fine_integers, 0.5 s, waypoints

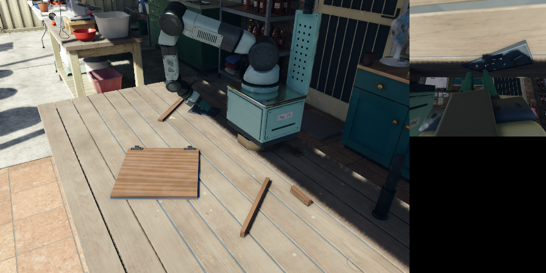R 78 -343 43, -71 8 -70, 4 -99 -16, 24. Camera 830 963 729, -43 -75 -49, -87 50 0
7808,-34283,4280,-27732,-1510,11583,2415

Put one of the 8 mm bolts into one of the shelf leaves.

6252,-33766,3733,-25364,2631,16207,2415
